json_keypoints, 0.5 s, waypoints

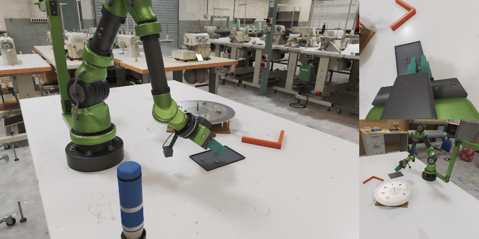R 299 -226 49, 75 -13 -64, -11 -99 8, 13. Camera -172 -743 401, 51 79 -35, 84 -54 1
{"arm": {"points": [208.3, -209.6, 126.6, 300.6, -209.2, 48.1, 296.9, -242.0, 50.7]}}

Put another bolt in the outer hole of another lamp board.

{"arm": {"points": [198.9, -213.0, 120.2, 294.4, -204.6, 46.2, 291.5, -237.6, 46.2]}}
